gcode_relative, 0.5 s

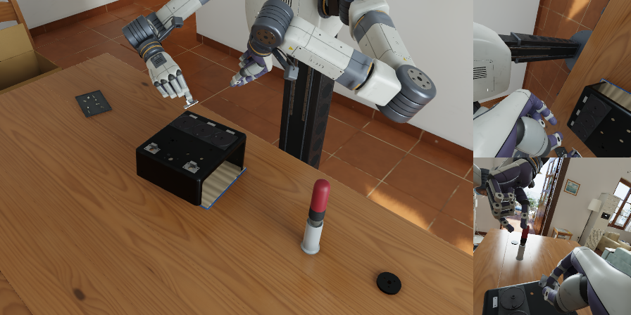R 495 7 1020, -17 49 -86, 48 80 35, 0, tips 16 37 123, 16 55 124, 7 45 63, -10 43 56, -22 42 51. L 427 120 1084, 37 -59 -72, 91 9 40, 4, tips 16 -33 124, 16 -61 125, 6 -43 74, -10 -40 66, -22 -40 59. Base. Camera 1076 710 1611, -55 -50 -66, -67 74 0

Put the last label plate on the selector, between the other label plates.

T1 G91 G1 X49.1 Y15.2 Z-28.4 A-13.9 B-1.0 C-28.0 S0.0
T2 G91 G1 X2.3 Y46.9 Z-2.0 A1.0 B12.1 C27.7 S4.8
